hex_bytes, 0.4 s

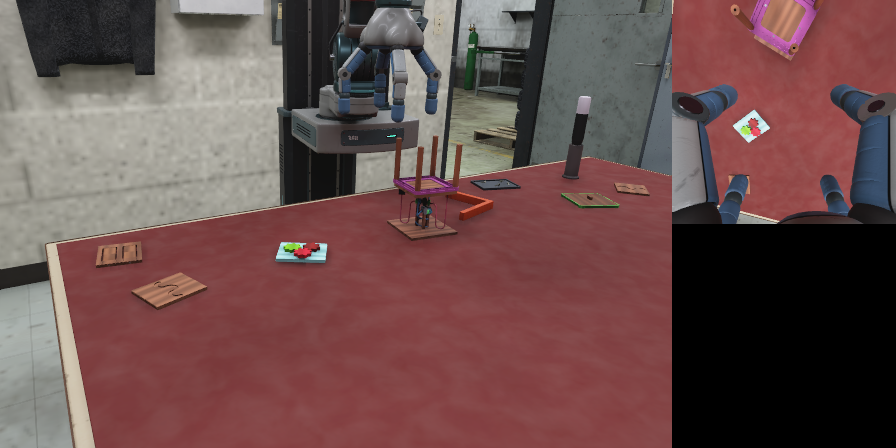R 94 125 926, 0 100 0, 11 0 -99, 135, tips 0 -77 157, 77 0 158, 0 78 158, -76 0 158. Base. Camera 1169, 1 36 93, 100 -2 0

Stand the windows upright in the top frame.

9197EB8067FC7ED776278800800800800800800800800800800800800A687E76F1
